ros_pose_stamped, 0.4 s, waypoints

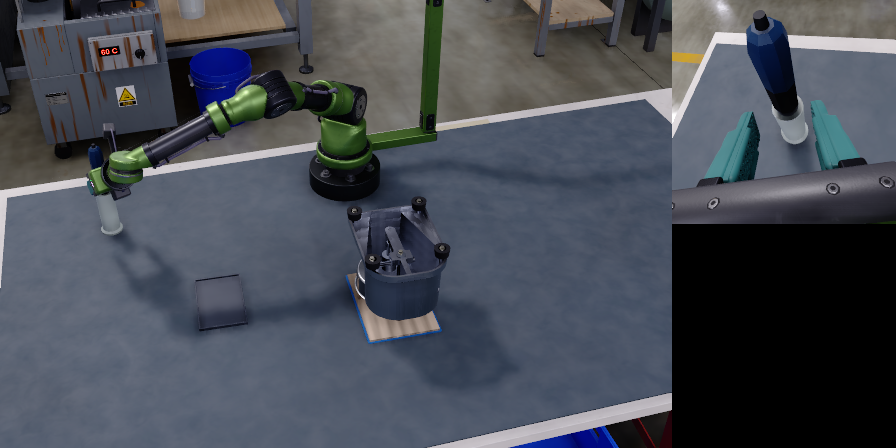R 79 -542 153, -74 -25 -63, -32 95 0, 50. Camera 1641 -423 1209, -76 19 -62, 25 97 -2
pose: {position: {x: 0.0789, y: -0.5422, z: 0.1525}, orientation: {x: 0.147, y: -0.890, z: 0.072, w: 0.426}}
gripper: {position: 0.0502}

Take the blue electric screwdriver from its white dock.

pose: {position: {x: 0.0691, y: -0.5450, z: 0.1443}, orientation: {x: 0.145, y: -0.891, z: 0.066, w: 0.425}}
gripper: {position: 0.0462}
